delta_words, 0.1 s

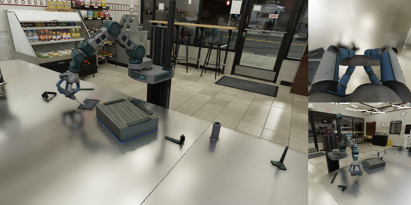R -553 520 1238, -37 93 -3, -39 -13 91, 42, tips 0 -31 156, 31 0 155, 0 30 155, -31 0 155. Base. Camera 1358, 2 41 91, 100 -5 0

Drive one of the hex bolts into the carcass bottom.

R left 1 down 2 tipaway 0 close 15t500519492i467499482m503467482r531499484
